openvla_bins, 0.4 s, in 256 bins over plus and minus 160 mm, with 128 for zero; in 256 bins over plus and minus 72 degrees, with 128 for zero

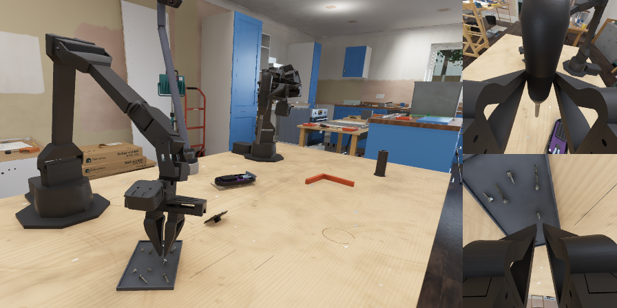R -130 183 507, -8 100 2, 98 8 -16, 8. L 102 -175 821, -60 47 -65, -80 -25 55, 32. Camera 337, 4 -97 -23

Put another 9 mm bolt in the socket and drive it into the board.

128 140 134 129 121 127 33 128 128 128 128 128 128 105
